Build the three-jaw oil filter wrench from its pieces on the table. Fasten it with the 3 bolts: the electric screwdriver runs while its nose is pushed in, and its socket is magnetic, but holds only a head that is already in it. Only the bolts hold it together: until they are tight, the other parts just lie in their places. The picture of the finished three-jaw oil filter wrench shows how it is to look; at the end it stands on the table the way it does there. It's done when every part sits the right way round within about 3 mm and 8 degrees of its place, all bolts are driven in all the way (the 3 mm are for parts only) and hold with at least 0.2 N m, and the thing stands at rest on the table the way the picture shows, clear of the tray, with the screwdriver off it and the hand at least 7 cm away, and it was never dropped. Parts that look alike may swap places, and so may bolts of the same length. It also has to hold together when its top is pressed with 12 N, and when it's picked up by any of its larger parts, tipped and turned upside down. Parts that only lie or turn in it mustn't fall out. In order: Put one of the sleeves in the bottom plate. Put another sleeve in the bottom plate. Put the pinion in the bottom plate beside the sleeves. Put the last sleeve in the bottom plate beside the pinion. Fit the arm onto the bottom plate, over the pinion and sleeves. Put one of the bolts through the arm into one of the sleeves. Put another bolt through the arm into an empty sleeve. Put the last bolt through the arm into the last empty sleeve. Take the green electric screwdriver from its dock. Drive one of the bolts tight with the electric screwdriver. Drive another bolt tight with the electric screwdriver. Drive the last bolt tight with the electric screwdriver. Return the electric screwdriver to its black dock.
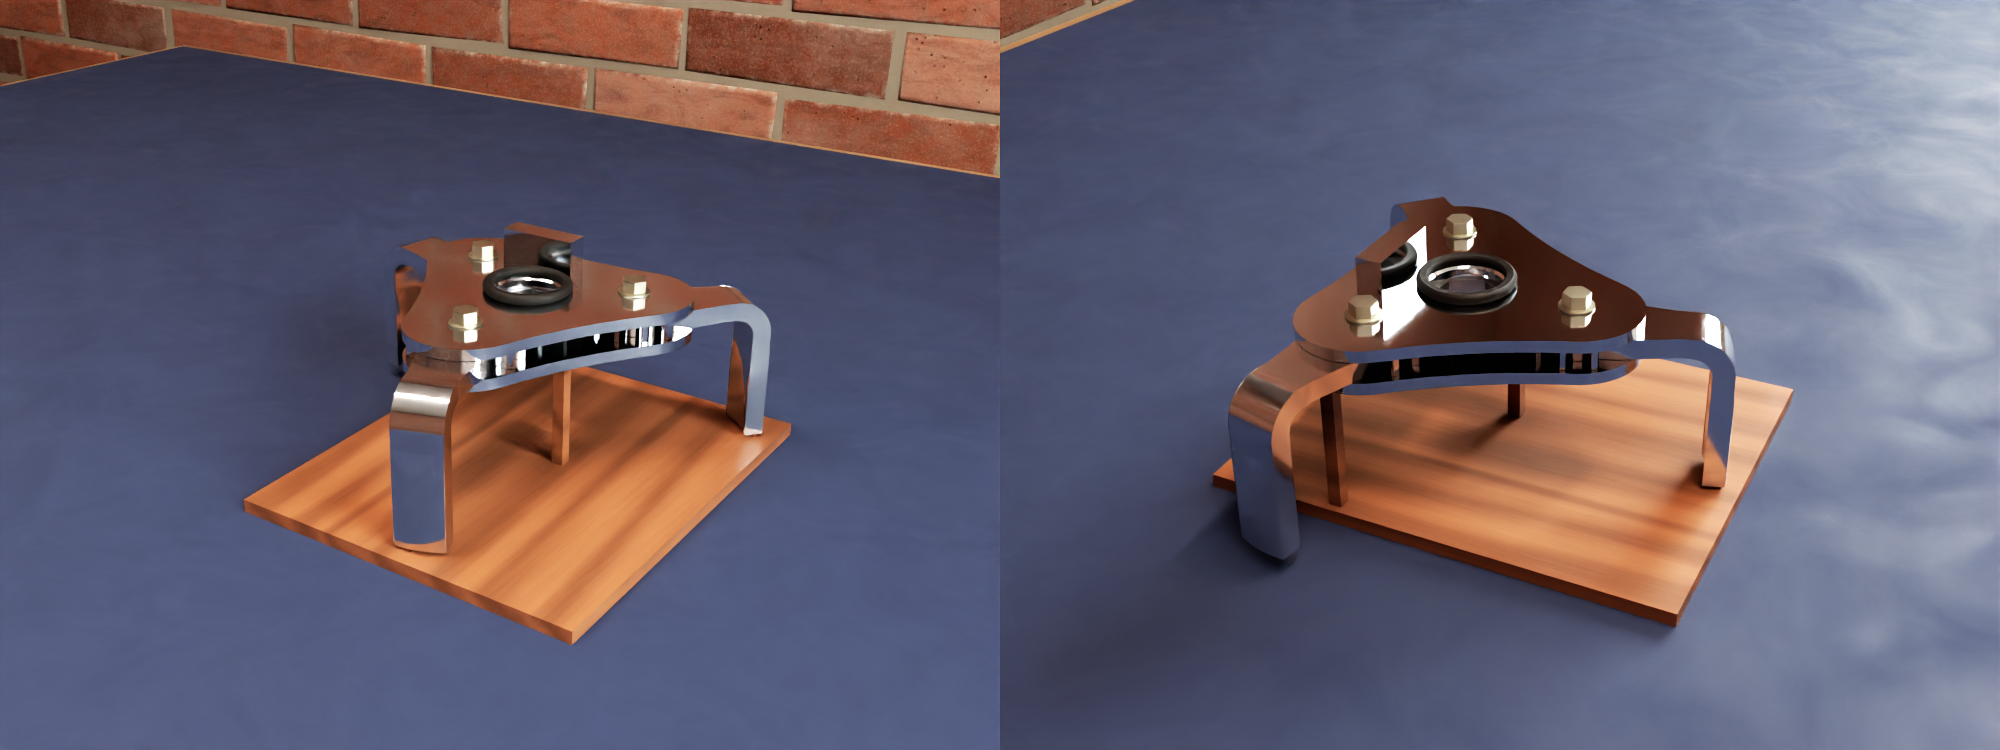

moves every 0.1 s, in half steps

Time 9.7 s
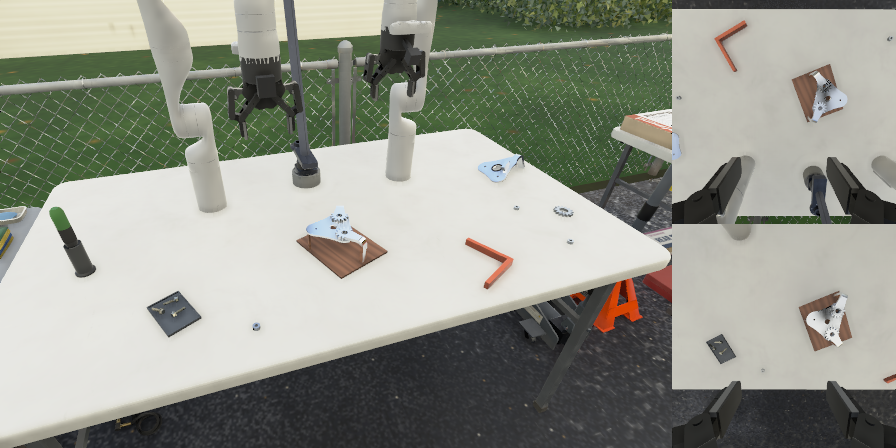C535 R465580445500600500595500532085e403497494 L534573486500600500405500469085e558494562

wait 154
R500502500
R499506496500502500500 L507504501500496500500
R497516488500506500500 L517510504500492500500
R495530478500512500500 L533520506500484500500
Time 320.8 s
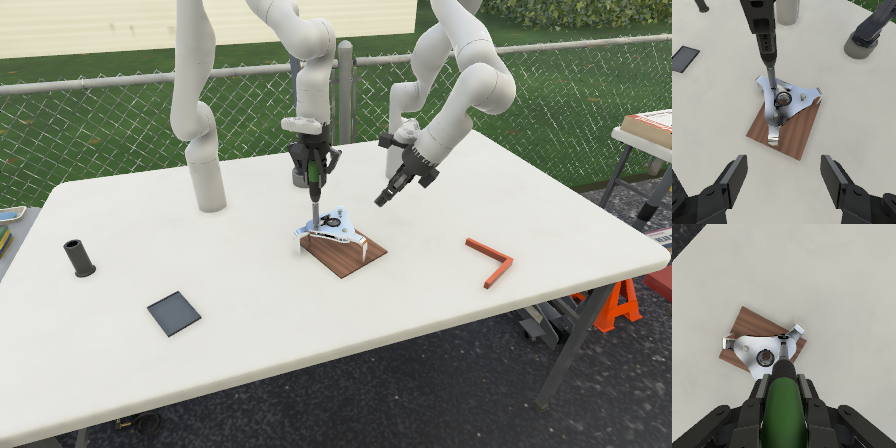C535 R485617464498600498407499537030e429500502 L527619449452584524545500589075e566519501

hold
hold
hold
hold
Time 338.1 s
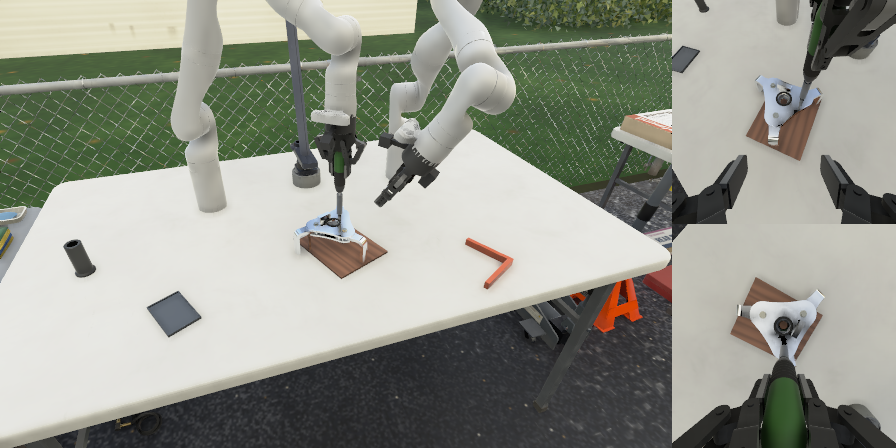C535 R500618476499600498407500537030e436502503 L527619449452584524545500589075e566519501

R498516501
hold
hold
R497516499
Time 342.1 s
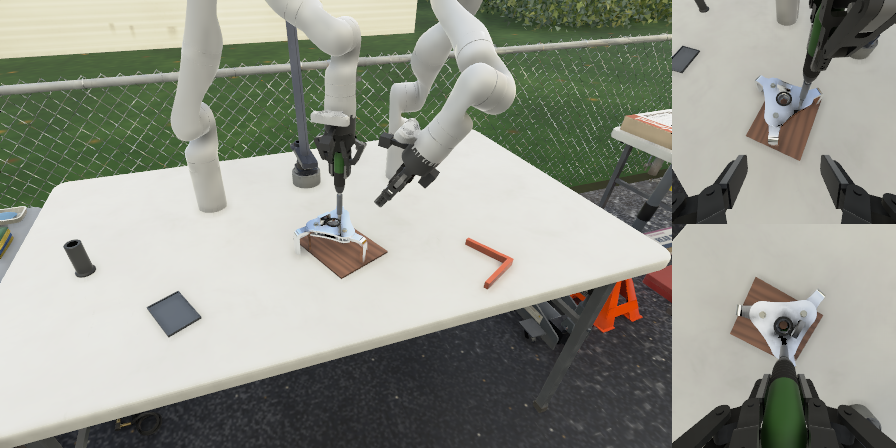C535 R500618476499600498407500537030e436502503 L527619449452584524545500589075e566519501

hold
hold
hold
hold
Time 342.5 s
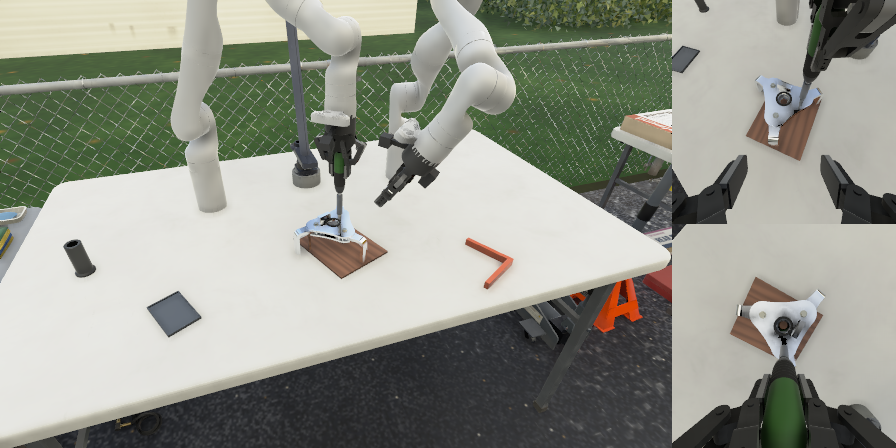C535 R500618476499600498407500537030e436502503 L527619449452584524545500589075e566519501

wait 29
R498512501
R498508501
R498500501
R497490499
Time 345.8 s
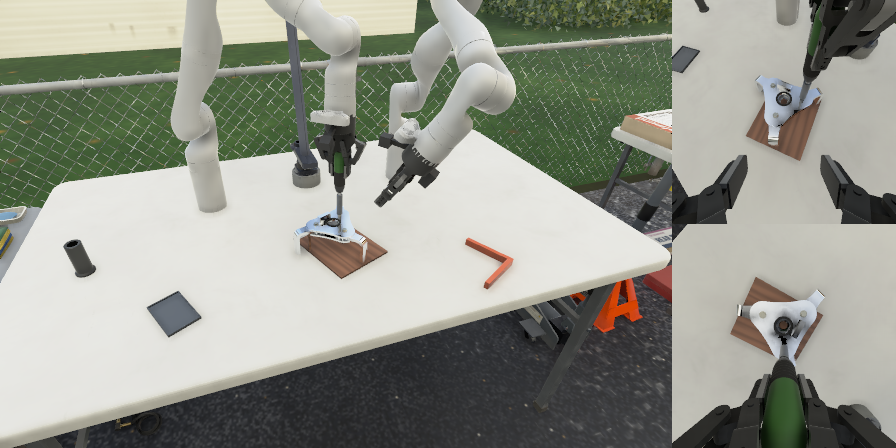C535 R500617476499600498407500537030e436502503 L527619449452584524545500589075e566519501

R496480500
R490470497
R478464494500504500500
R463470489500508500500
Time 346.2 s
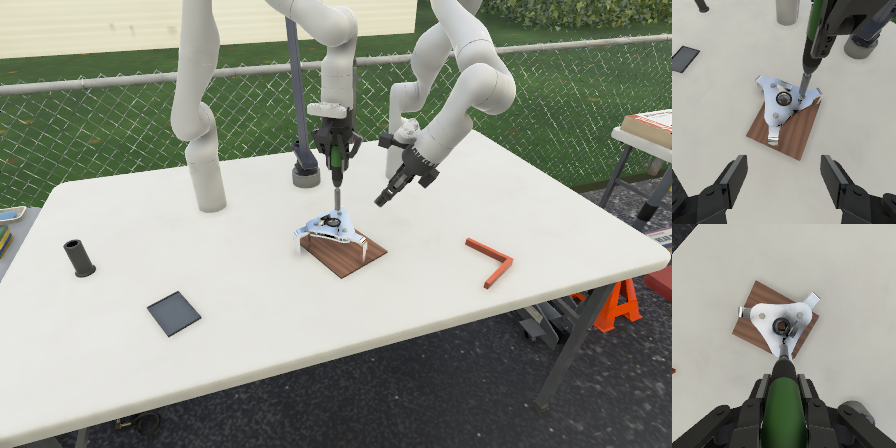C535 R498613476500600498407501538030e432500504 L527619449452584524545500589075e566519501

R444478484500512500500
R425486481501514502500
R409492478500516500500
R402494475500518500500
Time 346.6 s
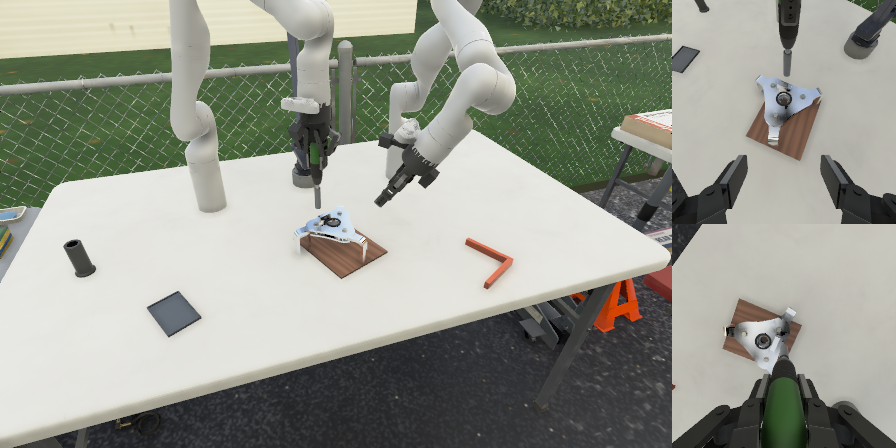C535 R483610472500600498412501547030e421497507 L527619449452584524545500589075e567519501

R397494475500520500500
R395496475501520502500
R394496478501518502500
R393496476501518502500
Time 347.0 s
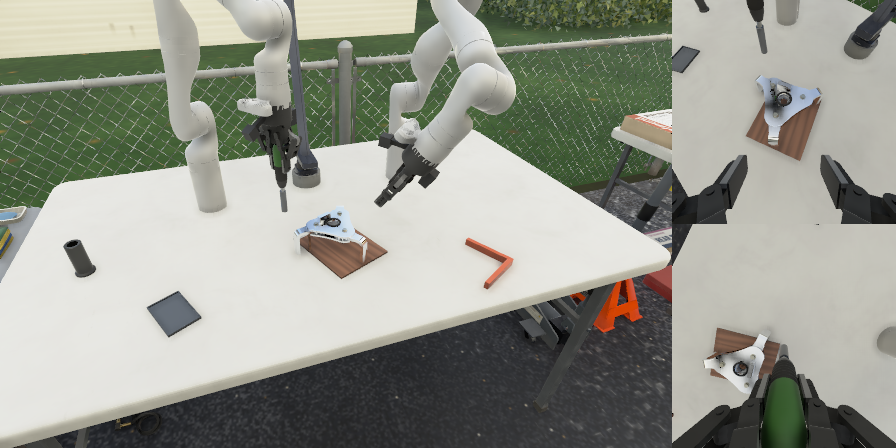C535 R460609468500600499419500559030e407494512 L527619449452584524545500589075e567519501

R395492475498518501500
R397490475499520503500
R397490475501520502500
R394492474501518502500
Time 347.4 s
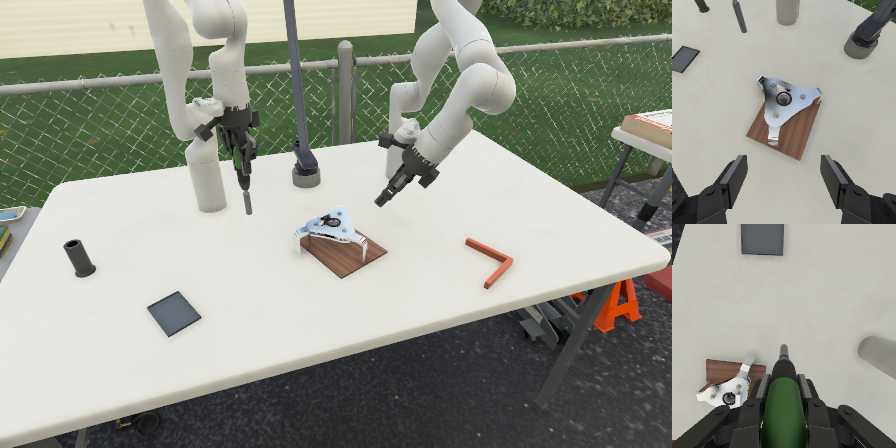C535 R438608462499600499428500570030e396494518 L527619449452584524545500589075e567519501

R394494474501518502500
R394496472499520503500
R395496475499520503500
R396494477498520501500
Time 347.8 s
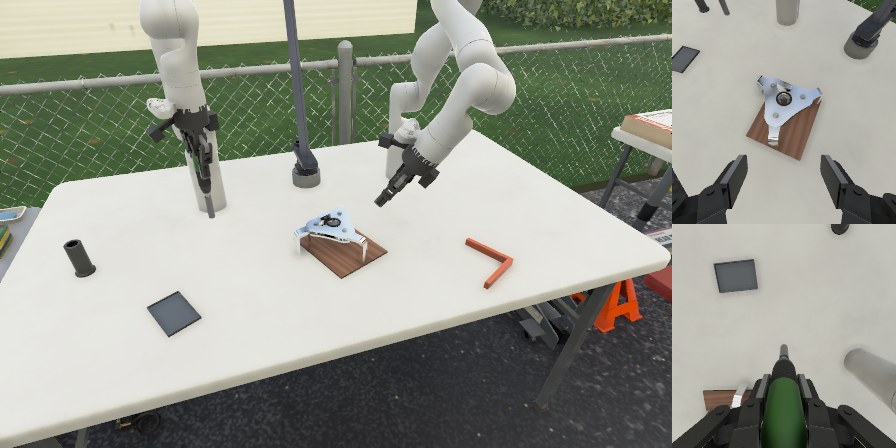C535 R416607457499600499438500579030e391494524 L527619449452584524545500589075e567519501

R399494478500518500500
R397496475501518502500
R397494475499520503500
R398494477499520503500
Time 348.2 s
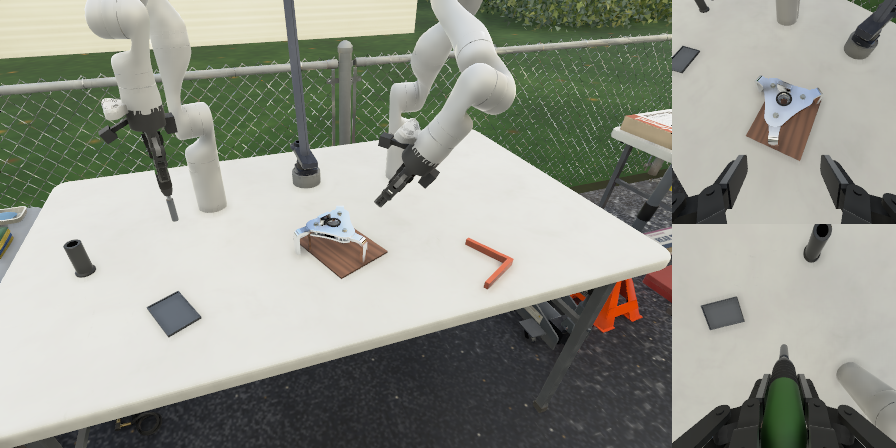C535 R394606453499600499450500587030e393494524 L527619449452584524545500589075e567519501

R400492476499520503500
R400492476501518502500
R395494475499518503500
R393496476499520503500
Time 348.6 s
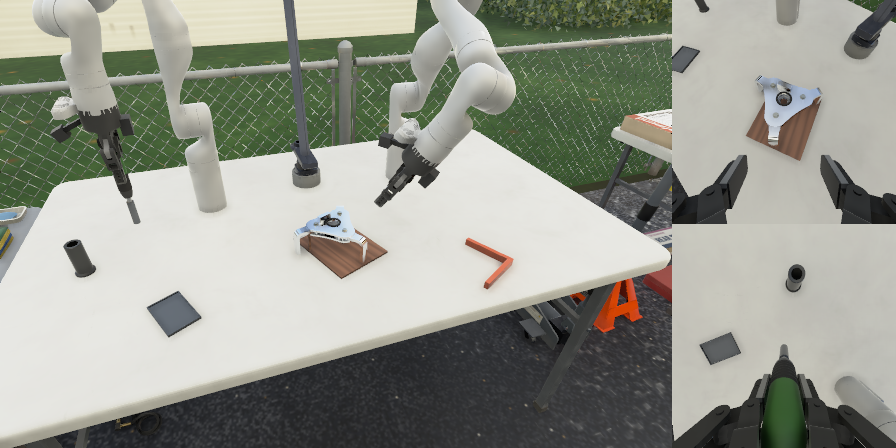C535 R373605448498600499462500593030e397494516 L527619449452584524545500589075e566519501

R395496475498520501500
R397496475500520500500e523510409
R400498476500518500500
R407500479499516503500
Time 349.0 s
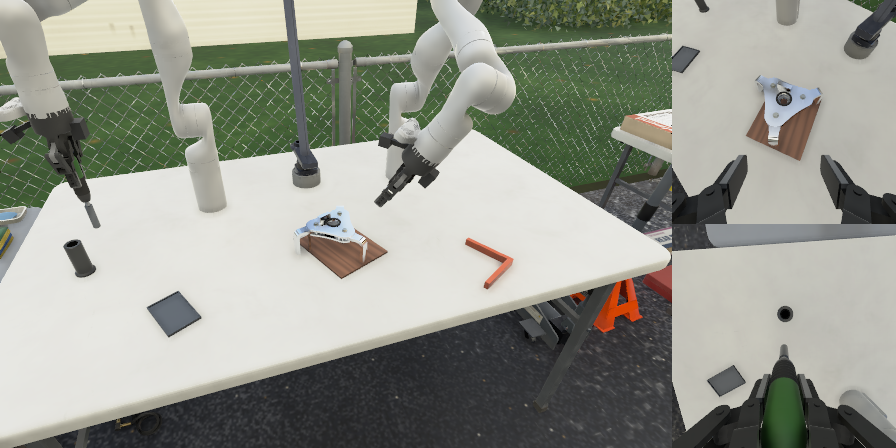C535 R351604443498600500476500597030e401496497 L527619449452584524545500589075e566519501

R422508484499514503500
R438516486498512501500
R458522491498508501500
R474520495499504503500
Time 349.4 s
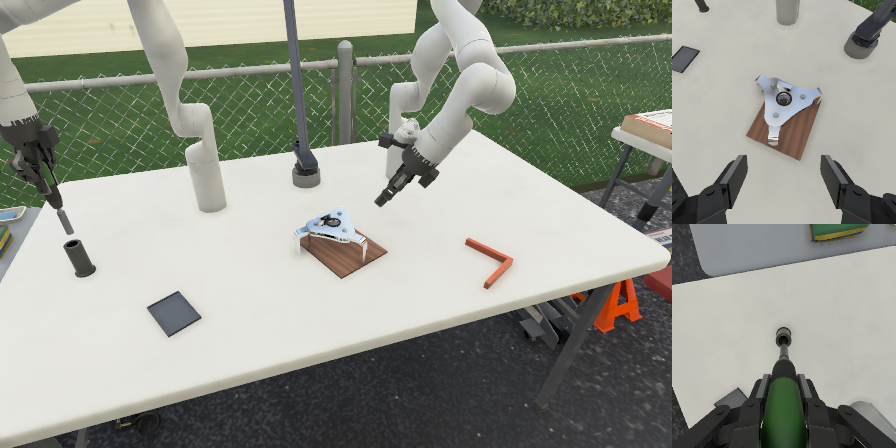C535 R337607441498600500485500599030e398499484 L527619449452584524545500589075e566519501

R492518497501502502500
R499512498
R502506499
hold
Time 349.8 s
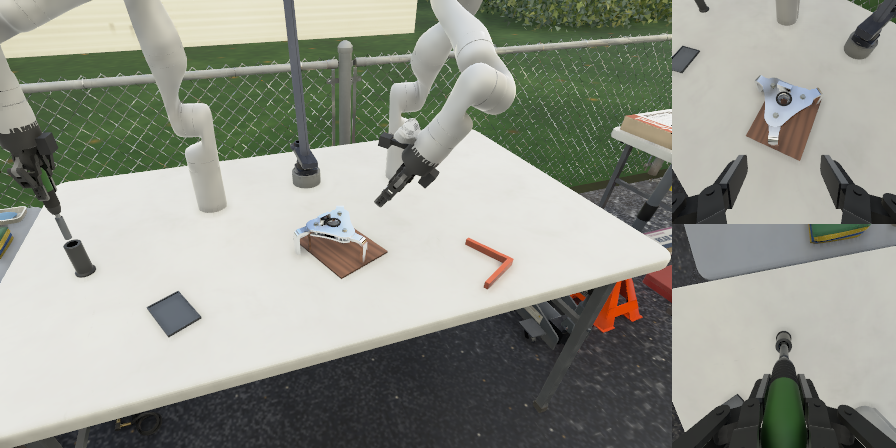C535 R336610440497600500485500599030e398500482 L527619449452584524545500589075e566519501

hold
hold
R500498500
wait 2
R500500500
R500506500
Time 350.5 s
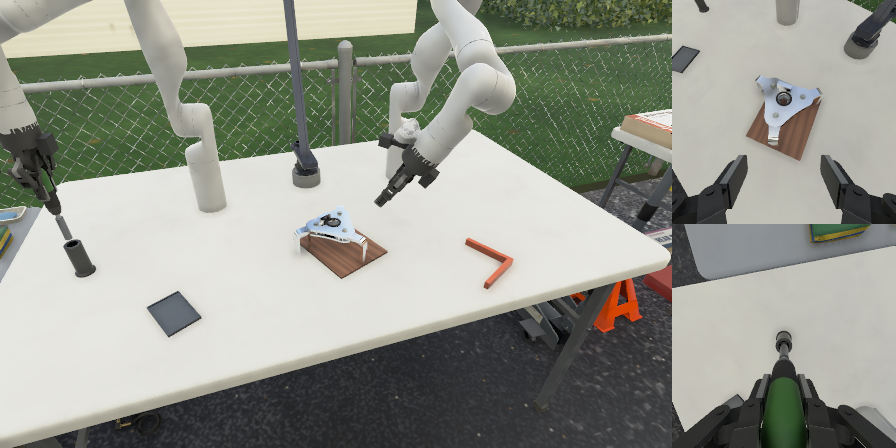C535 R336611440497600500485500599030e398500482 L527619449452584524545500589075e566519501

R500518500
R500532500
R502544499
R500548500
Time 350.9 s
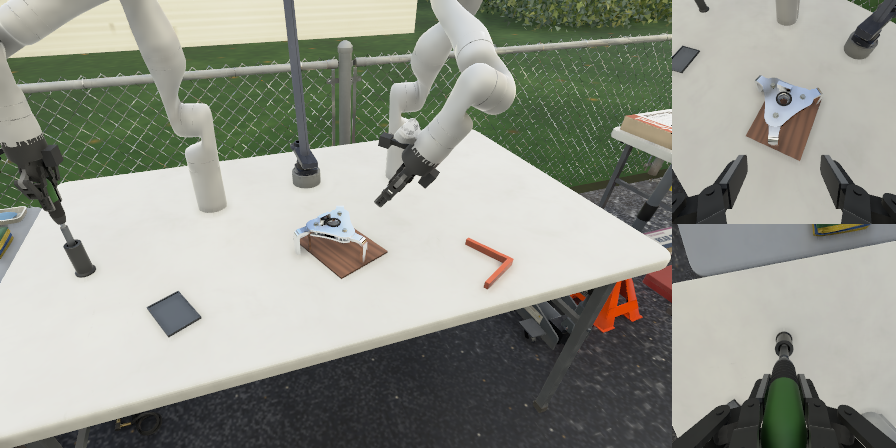C535 R337619440497600500485499599030e397502478 L527619449452584524545500589075e566519501

R501550502
R500550500
R500548500
R498544501
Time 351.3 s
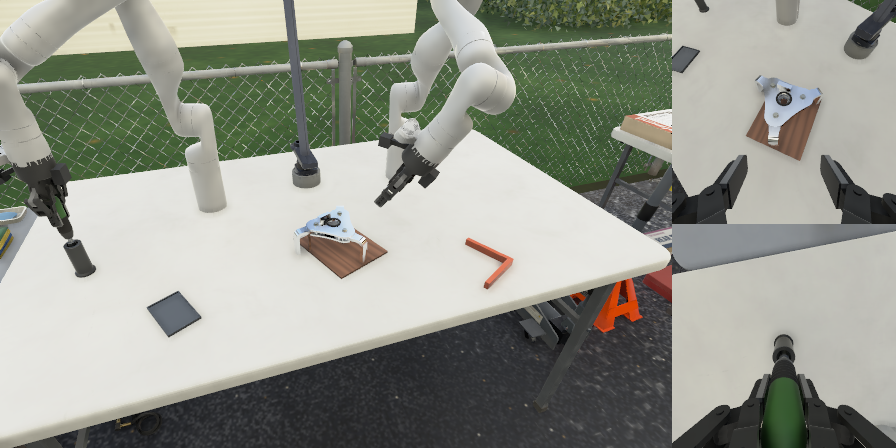C535 R336629440497600500485499599030e395504472 L527619449452584524545500589075e566519501

R500536500
R500528500
R500518500
R501512502
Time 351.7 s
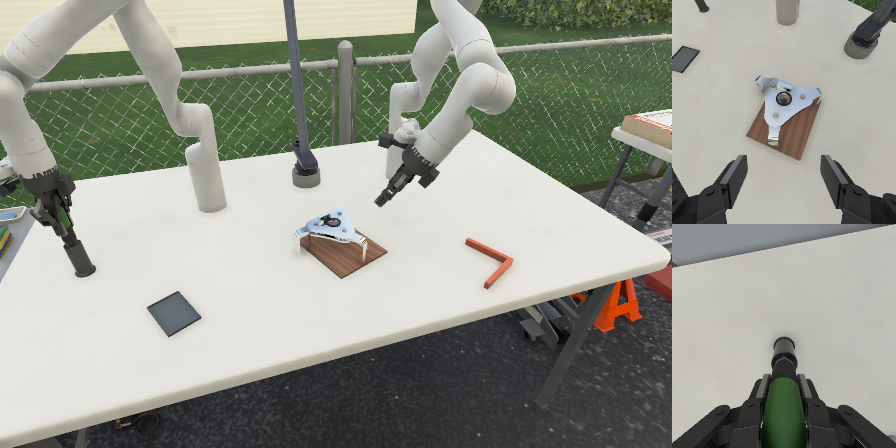C535 R336635440497600500485500599030e394506468 L527619449452584524545500589075e566519501

R501506502
R500502500499500498500
hold
hold
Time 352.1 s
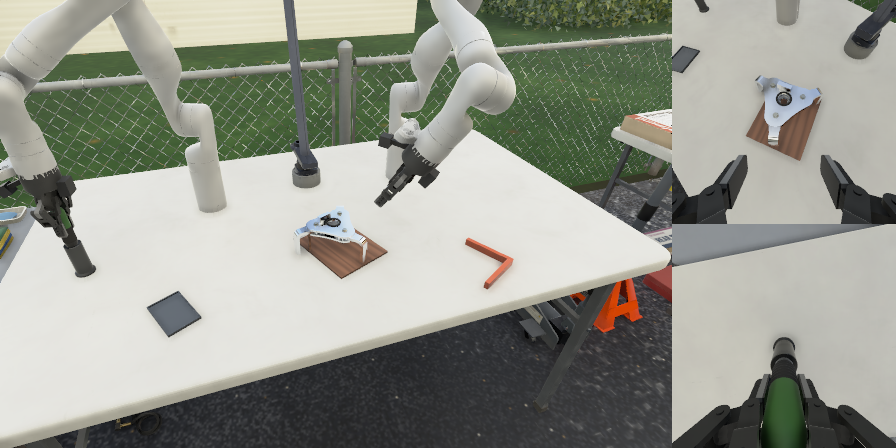C535 R336636440497600499485500599030e393507468 L527619449452584524545500589075e566519501

hold
hold
R503502501500500500516
hold
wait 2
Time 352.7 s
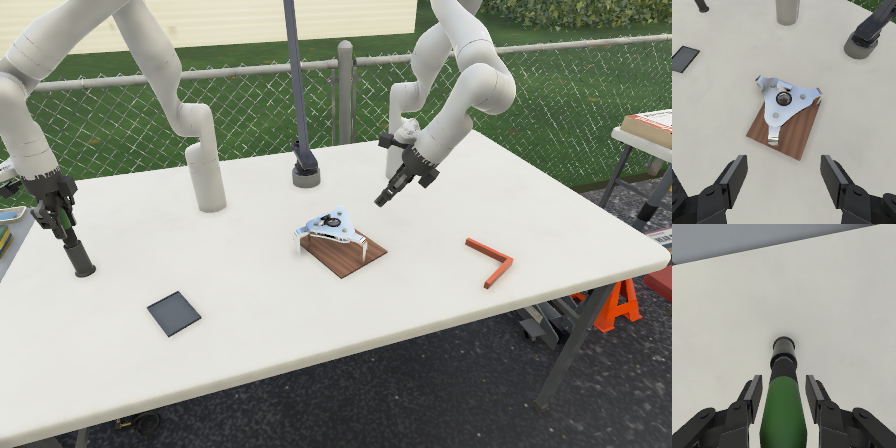C535 R337636440497600499485500599046e393507468 L527619449452584524545500589075e566519501

R497496499
R497490499
R498482501
R500468500
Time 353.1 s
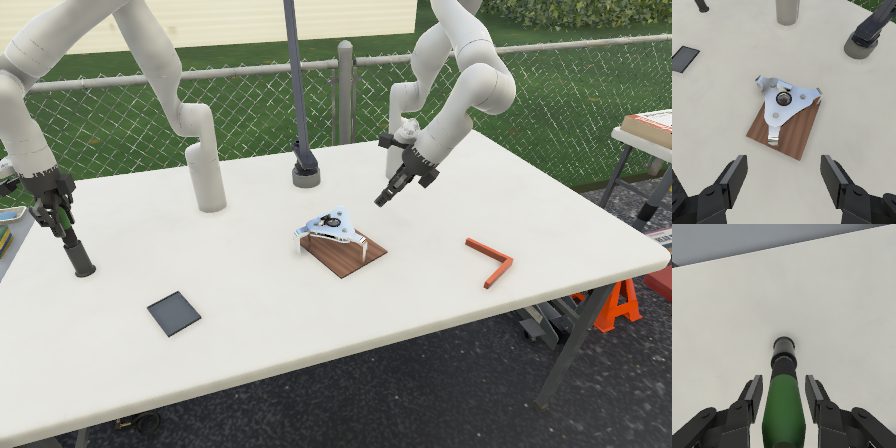C535 R336634440497600499485500599046e393506469 L527619449452584524545500589075e566519501

R500454500
R501442497
R500440500
R500444500
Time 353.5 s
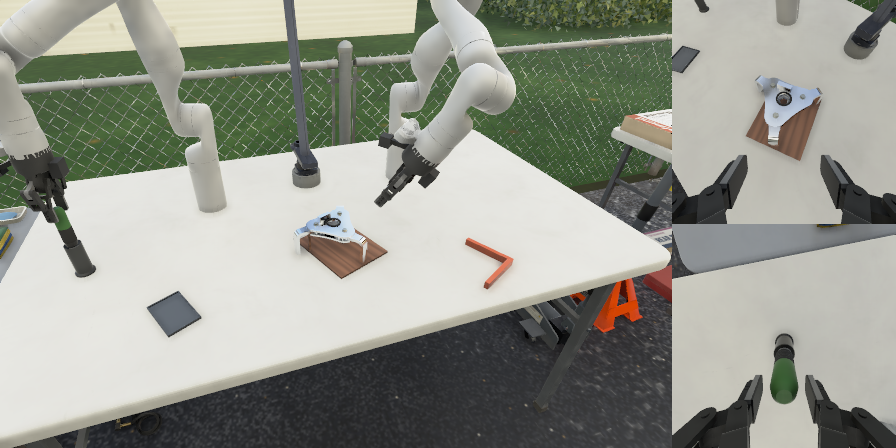C535 R336623440497600499485500599046e396502476 L527619449452584524545500589075e566519501

R500456500
R500468500
R500480500
R500492500
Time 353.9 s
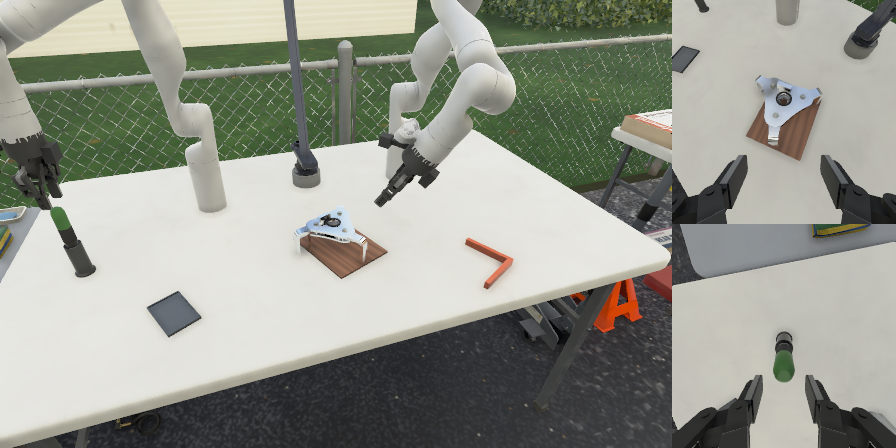C535 R336615440497600499485500599046e397501480 L527619449452584524545500589075e567520501

R500498500
hold
hold
hold
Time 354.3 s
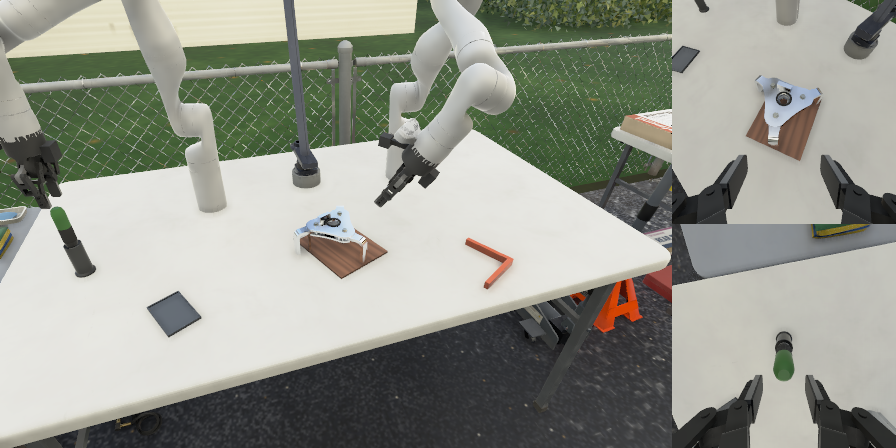C535 R336615440497600499485500599046e397501480 L527619449452584524545500589075e566519501

hold
hold
hold
hold
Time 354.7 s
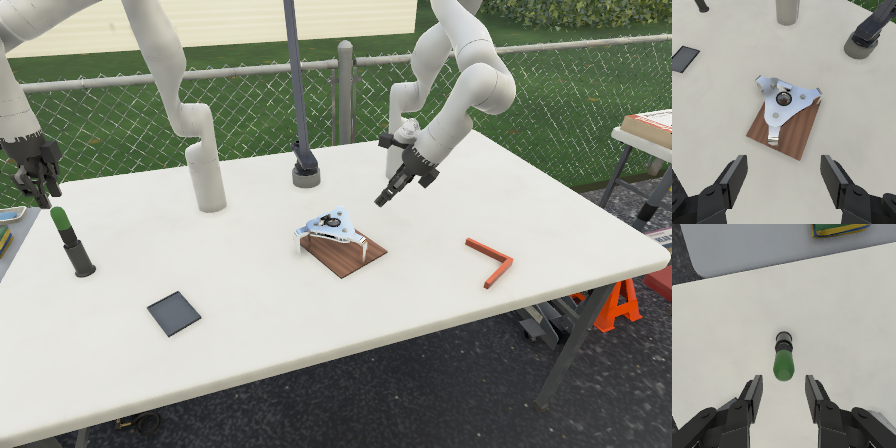C535 R336615440497600499485500599046e397501480 L527619449452584524545500589075e566519501

done
